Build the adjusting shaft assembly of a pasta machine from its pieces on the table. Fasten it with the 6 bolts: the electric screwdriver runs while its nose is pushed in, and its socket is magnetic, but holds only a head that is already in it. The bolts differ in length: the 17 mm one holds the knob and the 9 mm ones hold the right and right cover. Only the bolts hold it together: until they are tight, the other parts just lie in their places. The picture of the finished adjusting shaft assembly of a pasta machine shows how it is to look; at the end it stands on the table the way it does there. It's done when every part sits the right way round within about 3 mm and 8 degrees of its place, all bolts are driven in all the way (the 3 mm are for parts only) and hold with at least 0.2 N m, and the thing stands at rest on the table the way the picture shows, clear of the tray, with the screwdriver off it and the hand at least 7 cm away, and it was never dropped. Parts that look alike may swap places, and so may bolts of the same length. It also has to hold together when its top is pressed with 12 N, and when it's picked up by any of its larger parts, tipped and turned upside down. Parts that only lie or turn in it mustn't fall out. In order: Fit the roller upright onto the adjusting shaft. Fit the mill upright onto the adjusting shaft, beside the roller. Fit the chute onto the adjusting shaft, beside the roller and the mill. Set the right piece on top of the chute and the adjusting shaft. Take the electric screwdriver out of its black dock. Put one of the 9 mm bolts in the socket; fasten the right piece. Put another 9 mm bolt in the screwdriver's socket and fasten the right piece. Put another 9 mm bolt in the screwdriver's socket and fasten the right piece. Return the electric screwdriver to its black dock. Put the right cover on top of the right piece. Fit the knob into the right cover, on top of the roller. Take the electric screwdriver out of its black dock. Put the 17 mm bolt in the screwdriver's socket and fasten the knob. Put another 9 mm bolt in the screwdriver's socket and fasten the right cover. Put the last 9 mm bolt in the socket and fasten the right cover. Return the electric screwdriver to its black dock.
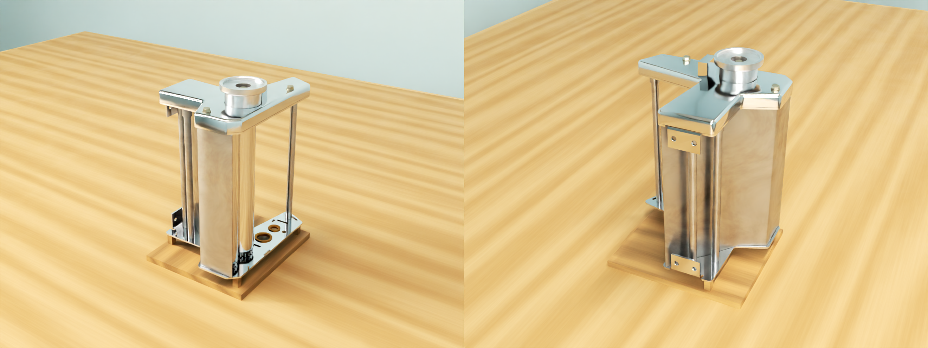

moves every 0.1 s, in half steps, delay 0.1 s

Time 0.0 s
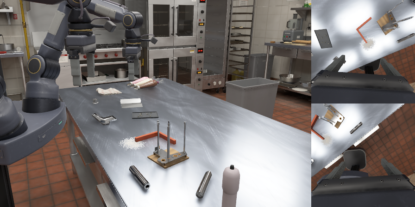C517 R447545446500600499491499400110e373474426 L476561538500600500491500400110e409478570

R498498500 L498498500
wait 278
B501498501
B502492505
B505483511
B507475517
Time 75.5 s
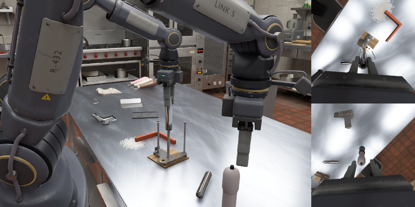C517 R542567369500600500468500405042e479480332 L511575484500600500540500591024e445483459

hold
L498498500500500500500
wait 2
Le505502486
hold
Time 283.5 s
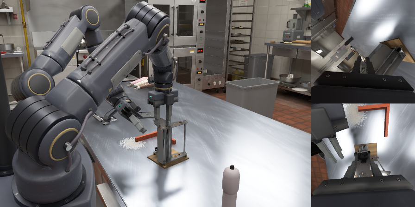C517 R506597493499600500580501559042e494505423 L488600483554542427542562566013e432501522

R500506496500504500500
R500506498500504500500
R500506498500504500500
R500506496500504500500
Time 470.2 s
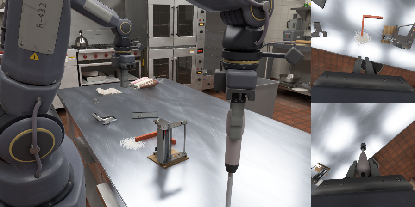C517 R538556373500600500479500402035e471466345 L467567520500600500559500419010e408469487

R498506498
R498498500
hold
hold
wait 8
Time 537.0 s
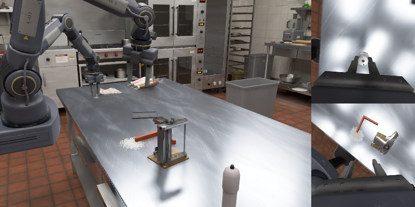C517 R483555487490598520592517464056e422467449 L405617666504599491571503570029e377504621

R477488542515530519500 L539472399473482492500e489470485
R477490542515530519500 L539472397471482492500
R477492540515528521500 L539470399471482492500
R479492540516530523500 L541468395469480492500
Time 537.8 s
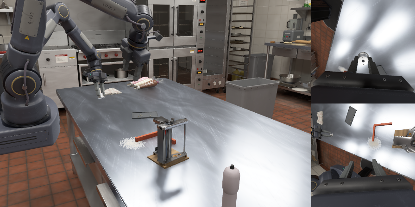C517 R474552505476585548557552436056e424467450 L423604622522587455551529581029e374492614

R478496536512526527500 L539468401466482496500
R480494535512524527500 L539468401468482498500
R480494535512524529500 L539466397466484498500
R480494535510524529500 L539466399466486498500
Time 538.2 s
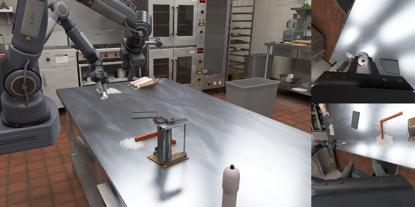C517 R471551512471576558536565433056e425468450 L430599604529576441542545579029e374491613

R478496536510522531500 L539466401466486500500
R478496536510520531500 L540466405470488500500
R480498533508520534500 L540466403470488500500
R480500533508520534500 L537466401472490500500e512512503
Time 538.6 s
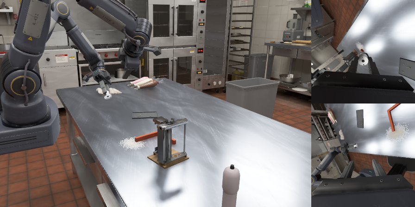C517 R467550520466565568510575434056e428469452 L438592584535561429534563570029e376491612

R480502531508518532500 L536470405474492502500
R480504531508518534500 L534470410476492502500
R482506531508516536500 L529474424482494501500
R482508531506516536500 L520482445488496501500
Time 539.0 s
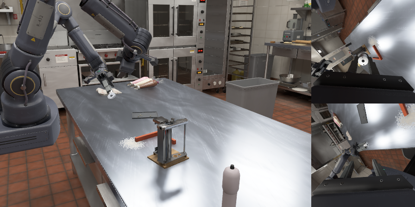C517 R463551527461552576483577439056e432470454 L446586564539547421529575559029e380493612

R484510529506514536500 L510490471
R484514527506514536500
R484518525507512538500 L498498500
R486518525507510538500
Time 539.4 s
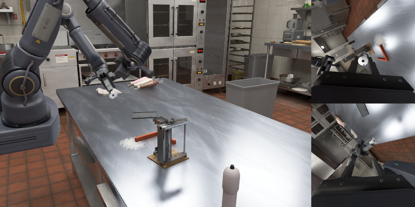C517 R460553533458537583458572446056e438474457 L449584557540543419528579555029e381494611

R487522521507508538500
R487524519507508538500e544536527
R489524517507508538500
R489526515505506538500
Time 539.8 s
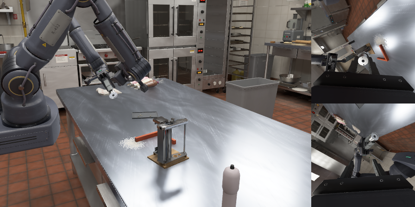C517 R458558538456522587436560452056e447480461 L449584557540543419528578555029e381494611

R491530511505504538500
R493530511507502538500
R493530511507502540500
R493532509505500540500
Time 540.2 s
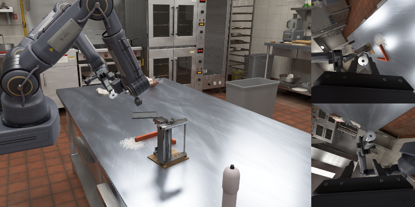C517 R457563541455506589421543457056e456490465 L449584557540543419528578555029e381494611

R494534506505500538500
R494536504505498538500
R494538504507496540500
R494538506507494540500
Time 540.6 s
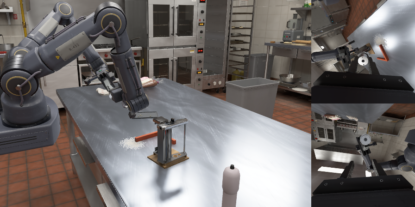C517 R456571543455490589412520457056e465503468 L449584557540543419528578555029e381494611

R494538506507494538500
R494542506505494538500
R495544508505492538500
R493544511506490536500
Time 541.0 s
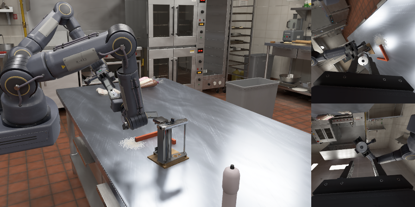C517 R455579544456473586411497454056e472520471 L449584557540543419528578555029e381494611

R489544515506490534500e512584527
R485532519504492526500
R482510527503494516500
R484494531503498508500
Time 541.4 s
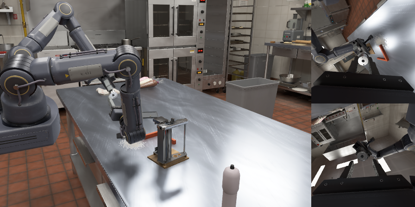C517 R453587547458460582417479447056e475536476 L449584557540543419528578555029e382493611

R489490521500500504500
hold
hold
hold
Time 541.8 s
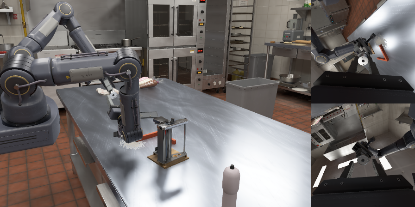C517 R451587551459458581419476446056e474537478 L449584557540543419528578555029e382494611

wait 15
R498498500
R495494508
R489490517502502500500
R487490519
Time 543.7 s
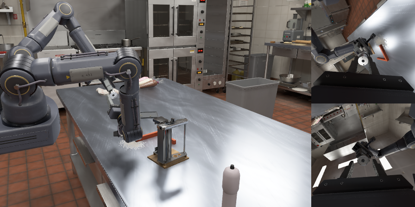C517 R451586553459458581419476447056e474537479 L449584557540543419528578555029e382494611

R487492517
R493494511
hold
hold
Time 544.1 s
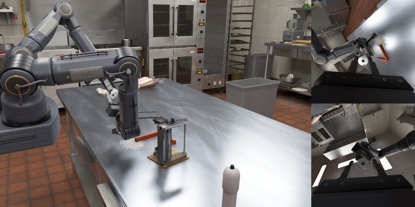C517 R449585556460457581419477447056e474537480 L449584557540543419528578555029e382494611

R498498498500502500460
R498498498500502500460
R498498498500500500460
R500498498500500500460
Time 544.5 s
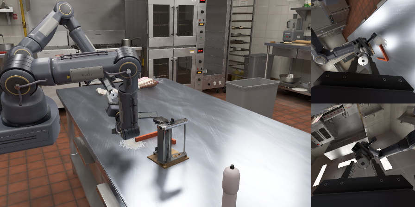C517 R449585556460457581418476448038e474537480 L449584557540543419528579555029e382494611

R498498498500500500462
hold
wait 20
L500500500500500500518
hold
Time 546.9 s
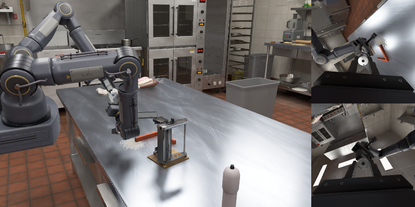C517 R449585556460457581418476448038e474537480 L449584557540543419528579555029e382494611

hold
R498498498
L498498498
hold
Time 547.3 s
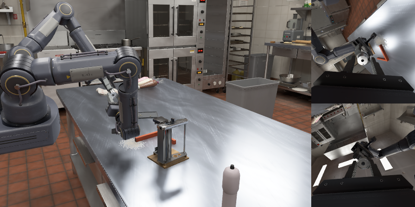C517 R449585556460457581418476448038e474537480 L449584557540543419528579555047e382494611

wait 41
L494494506
L487488521
R498484500500498498500 L478480538
R498458500496496494500 L473474548
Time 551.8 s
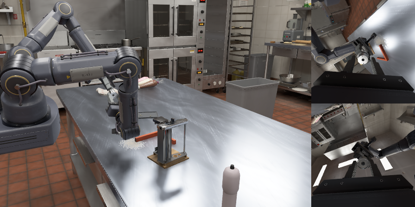C517 R449585556460457581418476448038e474536480 L447582560540543419528579555047e379492611

R496432502489492491500 L473472546
R496414500485490485500e474384496 L477476540
R494408500485486481500 L484484525
R494404502485484481500 L491492513
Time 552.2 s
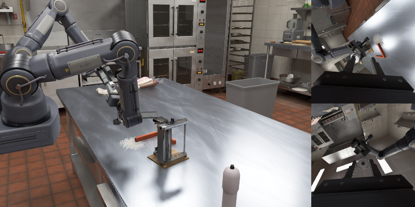C517 R449571556452467582420478445038e469514479 L443578569540543419528579555047e373488611

R494406504485482483500
R494414506487482485500 L500498498
R497428512489484487500
R499448520491488491500
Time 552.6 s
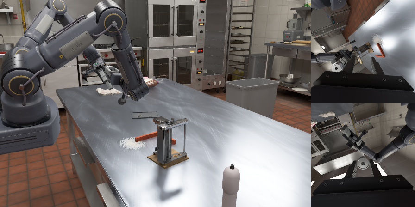C517 R448554557441481578424481438038e461498477 L442577570540543419528579555047e373488611

R500470528493490492500
R502494534496492494500
R502514532498492494500
R502532524498492496500
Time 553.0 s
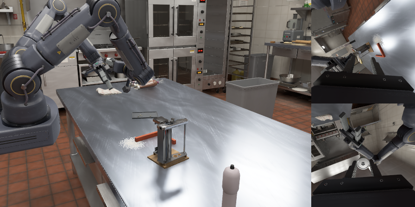C517 R448548563434489574428482433038e457493479 L442577570540543419528579555047e373488611

R499532512498494496500
R498518504
hold
hold
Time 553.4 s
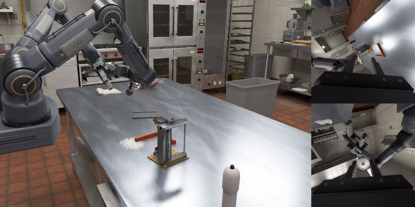C517 R449553566430492571430483430038e459498484 L442577570540543419528579555047e373488611

hold
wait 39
R500500496 L498498500502500498500
R511504481503500488500 L489496515512504493500
R524510464506502474500e493488486 L480492531523510488500
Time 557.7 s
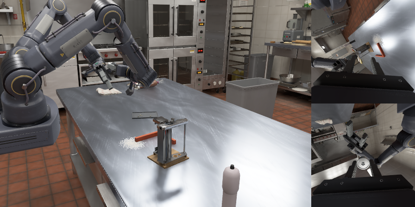C517 R449553566430493571430484430038e459498483 L442577571540543419529578556047e373488611

R531510454508500463500 L477490542531514488500
R529512454510498463500 L479492540531516488500
R531512456509498461500 L480494535531518488500
R529514458509498461500 L480494535533520488500
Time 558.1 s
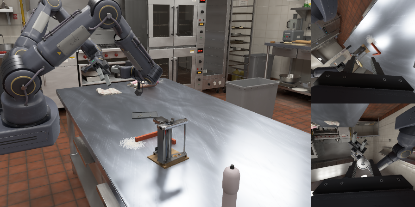C517 R455556557430506571429505430038e458495480 L438576579537556426541562567047e368483607

R527512460509496461500 L482492533533520488500
R526512462507494461500 L482494531531520488500
R526510464507492461500 L482494529529520490500
R526510464507492461500 L482494531531522490500
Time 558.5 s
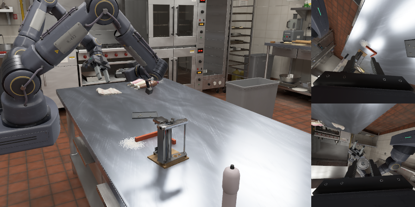C517 R462559549432523570437531429038e456491475 L434574587532570436558540572047e364478603

R524510464509490461500 L482494531532524492500
R524512466510490463500 L482494529530524492500
R524510466508488463500 L484494529530526494500
R524510466506488464500 L484494529528526494500
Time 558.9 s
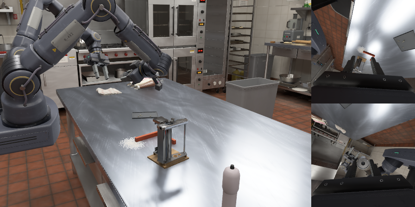C517 R467561543434535567451548427038e455489472 L431574593527579446570523568047e361476600

R522510466506486464500 L482494529528526496500
R522510466508484463500 L482494529528526496500
R522508466508484463500 L482494531528528496500
R522508468506484466500 L482494531526528498500
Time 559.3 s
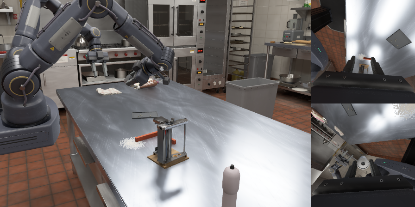C517 R471564536439548562473562426038e453487470 L428573599521588458582507556047e359473597

R522508468504482466500 L482492531526528498500
R522510468504480466500 L482492531526528500500
R522510466504478466500 L482492531526530502500
R522510468504478468500e492492501 L482490533524530502500
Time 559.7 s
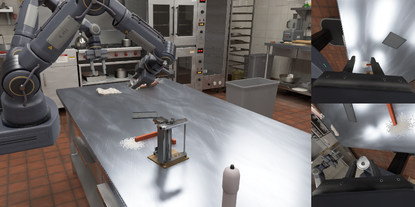C517 R476566529444561556499567426038e452485467 L424571606514595471592498539047e358472595

R522508468504478468500 L482490535524530502500
R522508468502478468500 L480490537524530504500
R522508468502476468500 L478490538524532506500
R522508468502474470500 L477490540522532506500
